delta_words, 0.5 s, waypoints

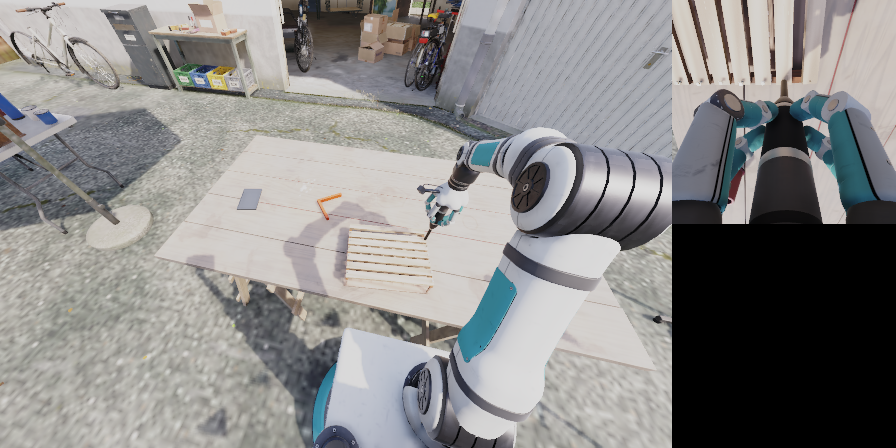R 362 605 516, -4 100 -1, 87 4 50, 29, tips 0 -22 145, 22 -7 145, 13 18 145, -13 17 144, -21 -7 145. Base. Head 13 51. Camera 1578, 0 78 63, 100 0 0

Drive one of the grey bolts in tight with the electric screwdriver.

R down 4 tipaway 0 close 15t501527482i463514469m474469466r525472470l535511473 B500500500
